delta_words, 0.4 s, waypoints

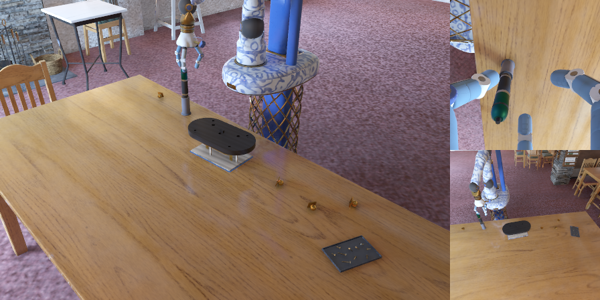R -164 662 1703, -5 100 -5, -95 -6 -31, 66, tips 0 -41 147, 35 20 146, -35 20 147. Base. Camera 933, 0 54 84, 100 0 0

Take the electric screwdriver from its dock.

R left 8 up 8 away 56 tipaway 2 cw 5 tipright 2t500500500i500500500m499500500 B500500500
